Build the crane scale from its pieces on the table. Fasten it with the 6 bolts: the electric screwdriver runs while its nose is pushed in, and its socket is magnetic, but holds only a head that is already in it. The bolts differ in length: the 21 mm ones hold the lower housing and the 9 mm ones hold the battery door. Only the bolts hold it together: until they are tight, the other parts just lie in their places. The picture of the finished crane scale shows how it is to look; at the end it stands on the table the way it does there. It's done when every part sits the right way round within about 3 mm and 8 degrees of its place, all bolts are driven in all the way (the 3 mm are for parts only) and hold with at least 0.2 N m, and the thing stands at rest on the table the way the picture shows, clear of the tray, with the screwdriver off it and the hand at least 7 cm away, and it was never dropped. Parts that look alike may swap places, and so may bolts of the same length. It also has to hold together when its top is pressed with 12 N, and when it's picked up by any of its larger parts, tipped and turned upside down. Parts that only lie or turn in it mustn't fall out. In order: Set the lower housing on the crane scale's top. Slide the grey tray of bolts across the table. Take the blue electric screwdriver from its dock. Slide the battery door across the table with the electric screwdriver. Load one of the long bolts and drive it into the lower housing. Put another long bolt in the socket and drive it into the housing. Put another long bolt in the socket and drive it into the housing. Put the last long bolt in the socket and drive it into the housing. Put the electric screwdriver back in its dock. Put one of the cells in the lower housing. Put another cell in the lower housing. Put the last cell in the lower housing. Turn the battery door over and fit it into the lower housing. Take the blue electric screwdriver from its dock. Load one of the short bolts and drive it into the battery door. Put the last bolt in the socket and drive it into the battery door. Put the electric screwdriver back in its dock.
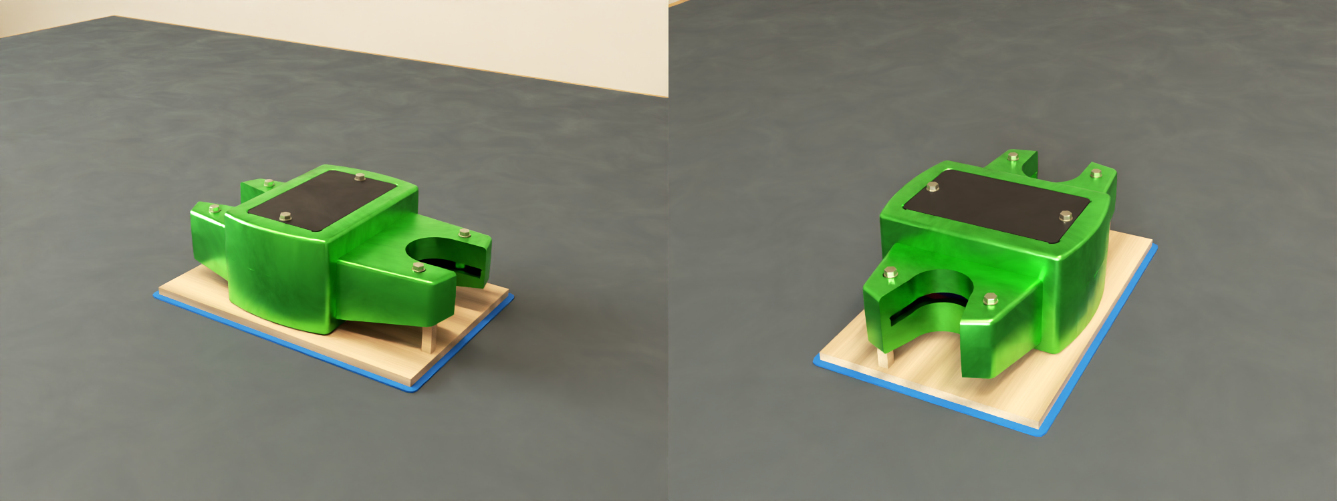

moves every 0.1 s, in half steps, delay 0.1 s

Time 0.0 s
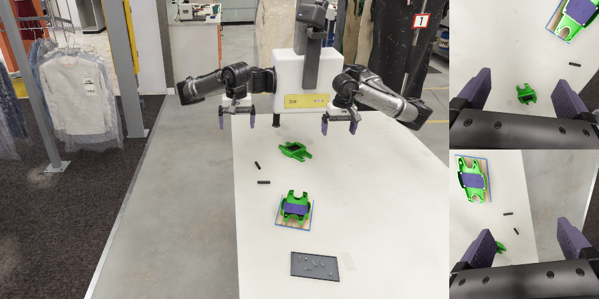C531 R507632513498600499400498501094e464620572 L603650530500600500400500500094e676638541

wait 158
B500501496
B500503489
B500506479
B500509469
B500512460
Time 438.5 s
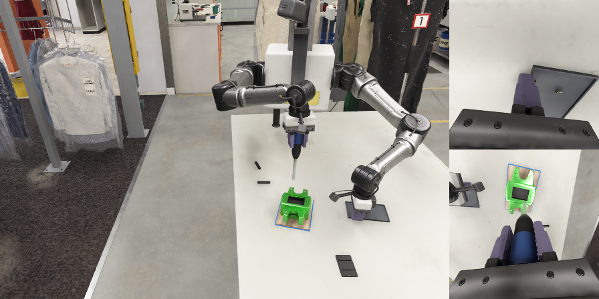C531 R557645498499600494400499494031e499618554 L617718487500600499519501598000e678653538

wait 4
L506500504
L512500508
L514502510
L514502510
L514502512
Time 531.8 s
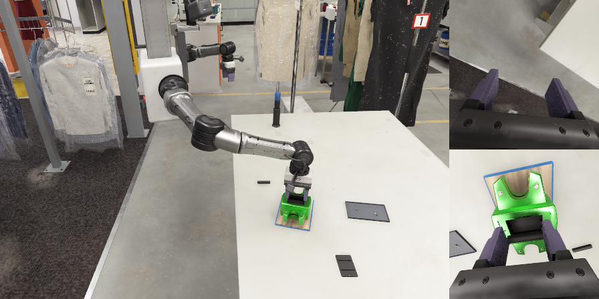C531 R561699497498600500405498531054e483631501 L504667747500600500538500407074e439639794

R504514518
R504514512
R502516506
R500512502
hold
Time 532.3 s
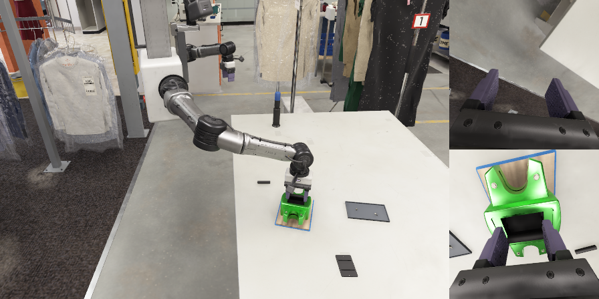C531 R562703500498600500405498531054e484631502 L504667747500600500538500407074e439639794

hold
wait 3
R500504500
R500506500
R500508500
R502510500
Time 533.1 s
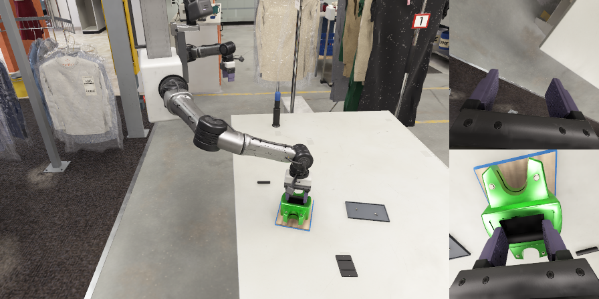C531 R561704500498600500405498531054e485632502 L504667747500600500538500407074e439639794

R500510500
R500510500
R500500500
hold
hold
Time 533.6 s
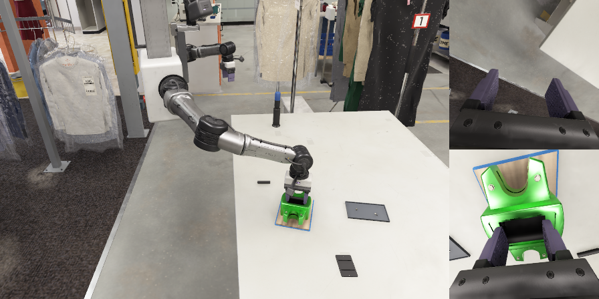C531 R562705500498600500405499531054e485632503 L504667747500600500538500407074e439639794

hold
hold
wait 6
R498500500498502500500
R496500500
R496500500
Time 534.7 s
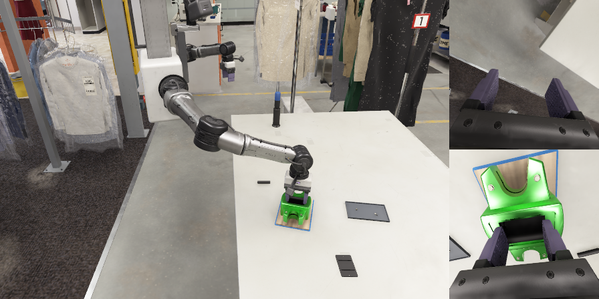C531 R561705500498600499405499531054e485632503 L504667747500600500538500407074e439639794

R498500498500500500515
R498500498500500500506
hold
hold
hold
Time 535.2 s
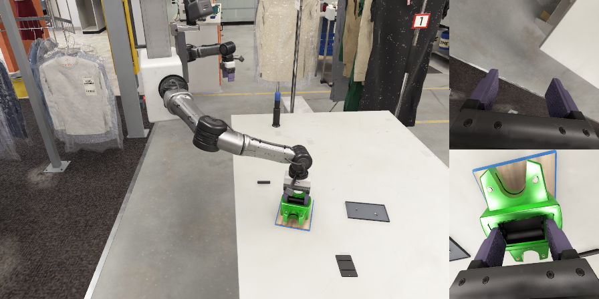C531 R561705500499600499405499531067e484632502 L504667747500600500538500407074e439639794

hold
R498500502
hold
hold
hold
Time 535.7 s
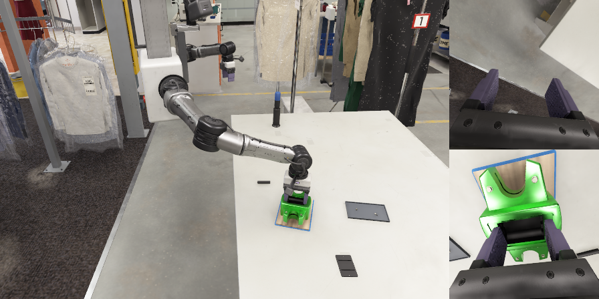C531 R561705500498600499405499532060e484632502 L504667747500600500538500407074e439639794

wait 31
R500496500500500500514
R500474502
R496450508
R488444534502504498500
R477454562504508498500
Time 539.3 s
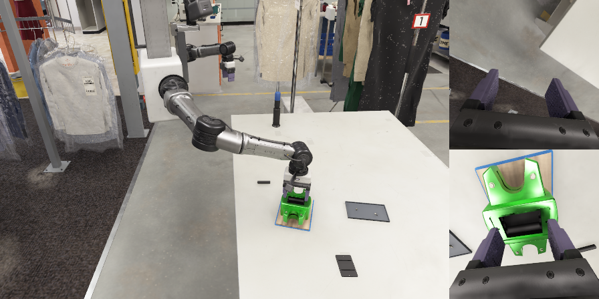C531 R561700501498600499405499532072e482631501 L504667747500600500538500407074e439639794

R469470584506510498500
R463486592508512498500
R463506592508512498500
R465526586506512498500
R467544584506510498500
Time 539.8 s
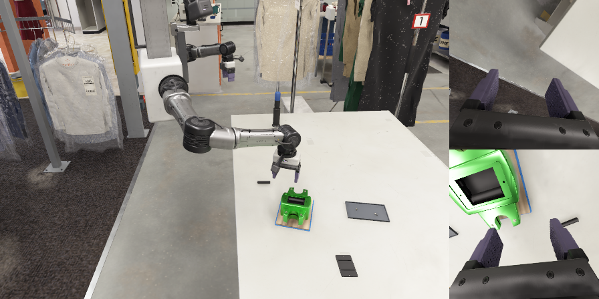C531 R553693521501600504408500540074e475631499 L504667747500600500538500407074e439639794

R469556578508510498500
R473564568506508498500
R477564556504506500500
R488558534
R494550514502502500500
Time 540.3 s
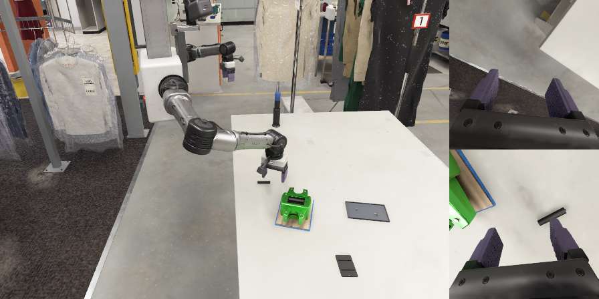C531 R545707540503600508412499547074e477633499 L504667747500600500538500407074e439639794

R498530502
hold
hold
hold
hold
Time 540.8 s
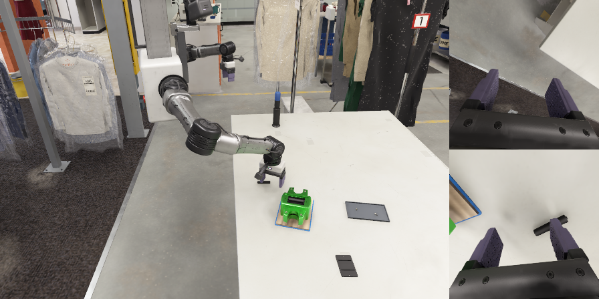C531 R545714542503600509412499548074e479634500 L504667747500600500538500407074e439639794

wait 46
R500500502500498500496
R492500508496484500500
R482502516494470502500
R476502522492462504506
R474502522492462504500
R476502522492462502500
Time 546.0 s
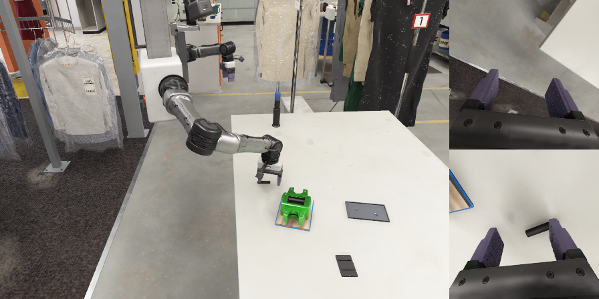C531 R541715545501600505405499532070e479634500 L504667747500600500538500407074e439639794

R478504520492464502500e510494504
R486516514494474502500
R492526508496486500500
R496520502
R498506500
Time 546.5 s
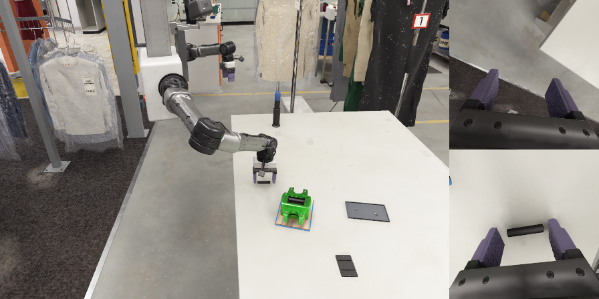C531 R537718549499600499400499506070e482634501 L505667747500600500538500407074e439638794

hold
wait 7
R500500500500500500495
hold
R500500500500500500495
hold
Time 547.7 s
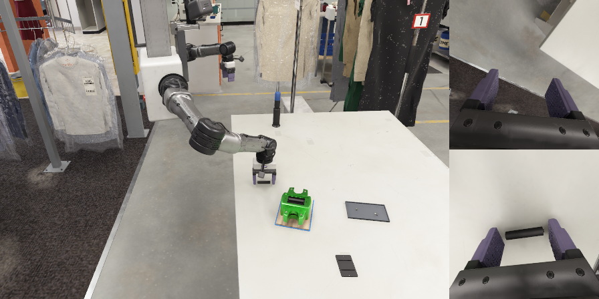C531 R537719548499600499400499506070e482634501 L504667747500600500538500407074e439638794

hold
R500500500500500500495
hold
R500500500500500500495
hold
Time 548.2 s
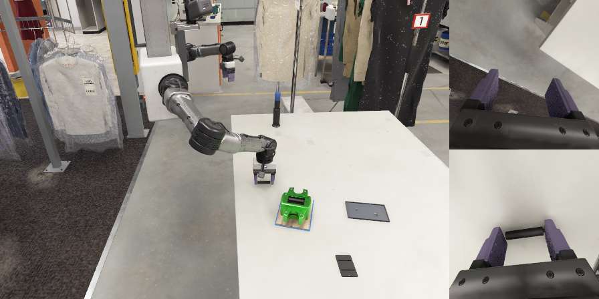C531 R537719548499600499400499506060e482634501 L504667747500600500538500407074e439638794

R500500500500500500495
hold
R500500500500500500495
R500500500500500500504
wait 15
R500488498
R502462496
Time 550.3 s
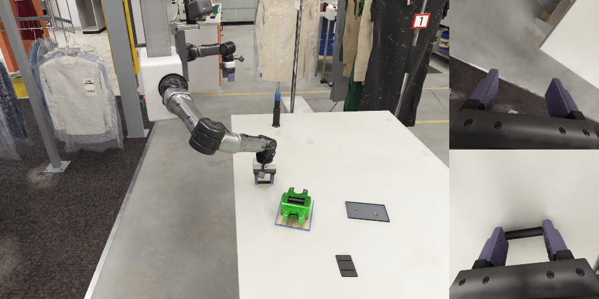C531 R537718548499600499400499506056e482634501 L504667747500600500538500407074e439638794

R508438484
R516430466500504500500
R523432450500508500500
R527442436500510502500
R531448426500510502500
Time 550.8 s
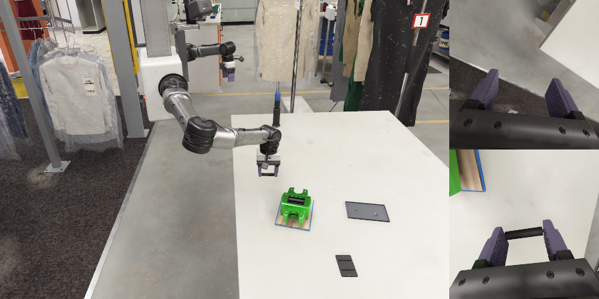C531 R540702541499600499400499509056e476631499 L504667747500600500538500407074e439638794

R535454422500510500500
R535460420500512500500
R537472416500512500500
R539484414498512500500
R541496414498512500500
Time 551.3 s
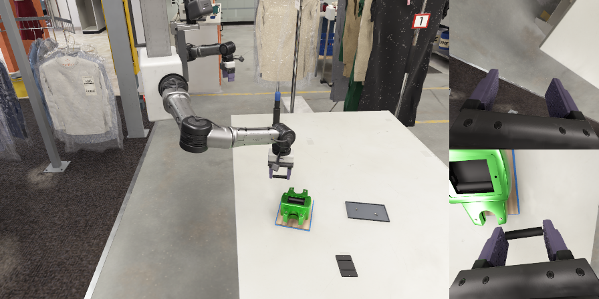C531 R549692519498600500402498519056e473630498 L504667747500600500538500407074e439638794

R541508414498512500500
R539516414500512498500
R533522424500512498500
R523528446
R514526470498504500500
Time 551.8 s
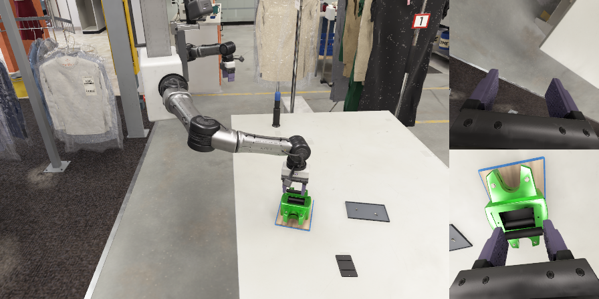C531 R559695498498600500405498530056e479631500 L504667747500600500538500407074e439638794

R506516490
hold
hold
hold
hold
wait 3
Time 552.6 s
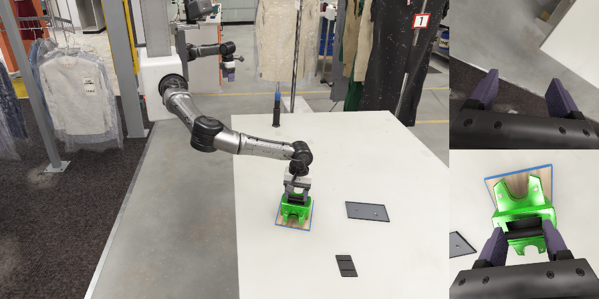C531 R560698496498600500405498531056e482631501 L504667747500600500538500407074e439638794

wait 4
R502504504
R504510510
R506516514
R506518514
R504518512e510496504
R502516508
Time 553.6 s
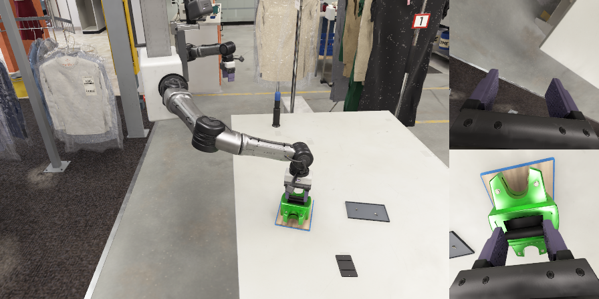C531 R561701498498600500405498531056e483632502 L504667747500600500538500407074e439638794

R502510504
R500506500
hold
hold
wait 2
R500504500
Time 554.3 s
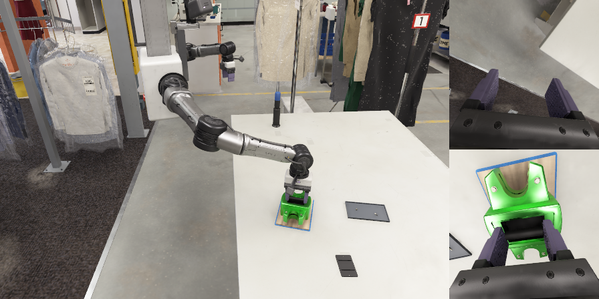C531 R561703499498600500405498531056e484632502 L504667747500600500538500407074e439637794

R500508500
R500510500
R500510500
R500510500
R500500500
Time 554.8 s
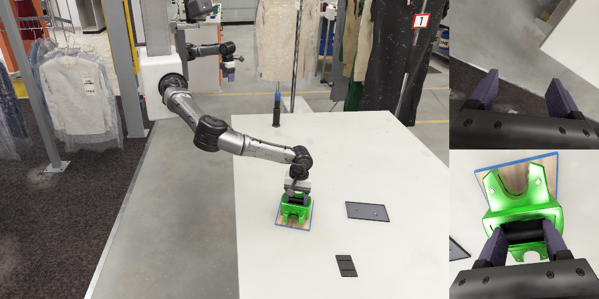C531 R561705499499600500405499531056e485632503 L504667747500600500538500407074e439637794

hold
hold
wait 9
R500500498500502500500
hold
hold
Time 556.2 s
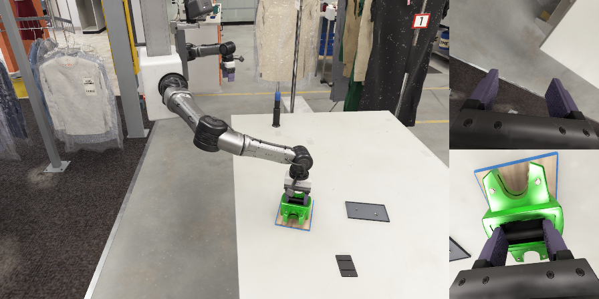C531 R561705499498600500405498531056e485632503 L504667747500600500538500407074e439637794

R500500498498500500515
R500500500498500500504
R500500500
hold
R502500500500500500495
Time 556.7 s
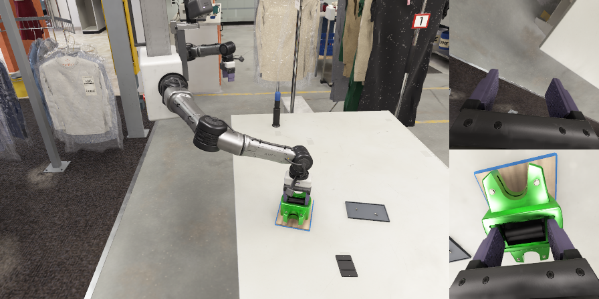C531 R561705499498600499405499531066e484632502 L504667747500600500538500407074e439637794

hold
R500500500
hold
hold
hold
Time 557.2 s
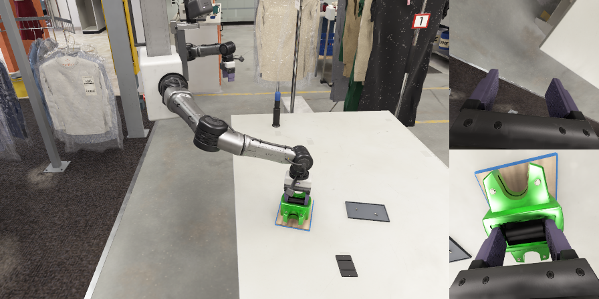C531 R561705499498600499405499531062e485632503 L504667747500600500538500407074e439637794

hold
hold
hold
R500500500500500500503
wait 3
R500500500500500500503
R500500500500500498495
hold
hold
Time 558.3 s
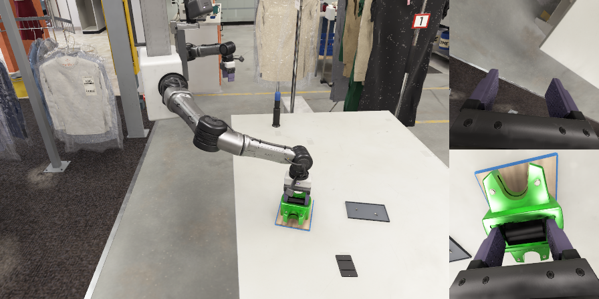C531 R561705499499600499405499531065e484632502 L504667747500600500538500407074e439637794

hold
hold
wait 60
R500492500
R500484500500500500495
R500486500
